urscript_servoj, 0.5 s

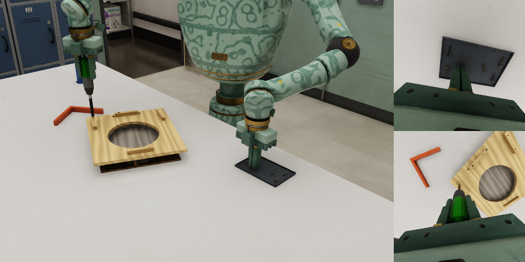R joints 75 60 -79 102 112 -104 65, 455 -330 968, -1 1 -100, -15 99 1, 30. L joints 46 36 -68 84 80 -92 48, 451 229 777, 0 0 -100, 41 91 0, 2. Torso joints 380. Base. Camera 1433 482 1402, -81 -36 -46, -40 91 0
servoj([1.3015, 1.0554, -1.3712, 1.7860, 1.9487, -1.8083, 1.1381]) # right
rq_move(185) # right
servoj([0.8090, 0.6347, -1.1827, 1.4710, 1.4003, -1.6080, 0.8351]) # left
rq_move(251) # left
set_torso([0.380])
set_base([0.000, 0.000, 0.0000])

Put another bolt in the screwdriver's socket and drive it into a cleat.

servoj([1.2860, 1.0508, -1.3707, 1.7766, 1.9280, -1.7891, 1.1248]) # right
rq_move(219) # right
servoj([0.7941, 0.6947, -1.1762, 1.7147, 1.3187, -1.6046, 0.9566]) # left
rq_move(255) # left
